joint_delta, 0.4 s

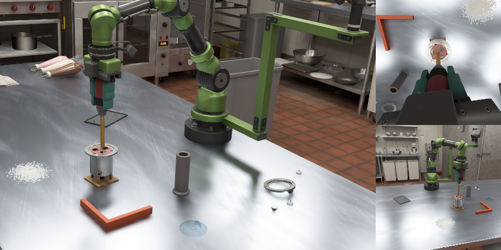R joints -1 32 21 68 -42 99 -23, 476 120 233, 0 0 -100, 24 -97 0, 36. Camera 1037 1230 657, -57 -74 -36, -81 59 6

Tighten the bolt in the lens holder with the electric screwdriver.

R503501501509505484507490
